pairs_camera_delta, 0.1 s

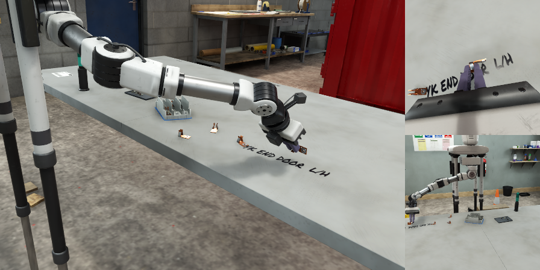R 256 32 997, 49 53 69, 64 32 -70, 9. Base. Camera 1210, 4 -92 -38

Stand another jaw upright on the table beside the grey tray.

position x=-13 y=-50 z=+3 rotation rx=-2.4 ry=+0.5 rz=+3.1 grip=-9 | base forward=+0 left=+0 turn_left=+0.0
